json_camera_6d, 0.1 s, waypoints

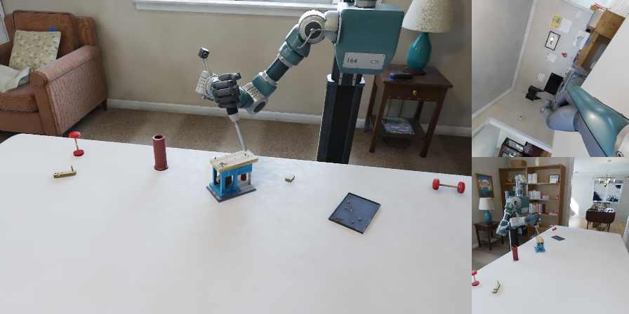R 25 -194 982, 84 0 -54, -49 44 -75, 0, tips 37 65 102, 20 41 66, 5 39 66, -9 35 66, -24 36 66. Base. Camera 662, 1 -86 -51
{"arm": {"position": [0.025, -0.194, 0.982], "rotation": [-0.243, -0.897, -0.370, -0.486, 0.442, -0.754], "gripper": 0.000, "thumb": [0.037, 0.065, 0.102], "index": [0.020, 0.041, 0.066], "middle": [0.005, 0.039, 0.066], "ring": [-0.009, 0.035, 0.066], "little": [-0.024, 0.036, 0.066]}, "base": [0.000, 0.000, 0.000]}

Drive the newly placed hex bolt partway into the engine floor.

{"arm": {"position": [0.025, -0.193, 0.982], "rotation": [-0.241, -0.897, -0.371, -0.484, 0.442, -0.755], "gripper": 0.000, "thumb": [0.034, 0.065, 0.102], "index": [0.021, 0.045, 0.055], "middle": [0.005, 0.045, 0.054], "ring": [-0.009, 0.040, 0.046], "little": [-0.024, 0.040, 0.044]}, "base": [0.000, 0.000, -0.001]}
